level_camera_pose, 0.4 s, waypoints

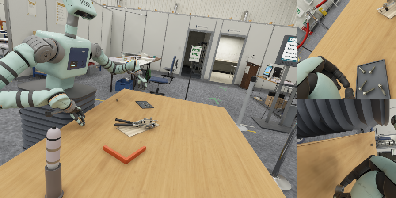R -284 427 793, 52 86 1, -2 0 100, 5, tips 13 27 105, 13 51 106, 5 37 56. L -6 337 1275, 0 100 0, -89 0 45, 0, tips 15 -32 90, 15 -47 91, 6 -37 62. Base. Camera 449, 4 30 95, 99 -14 0
R429607448552586501498500600005t500500500i500500500m500500500 L499584569500600500411500545000t500500500i500500500m500500500 B500500500

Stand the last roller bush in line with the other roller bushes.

R429606448523597501498500600000t501506499i501494498 Lt500500501
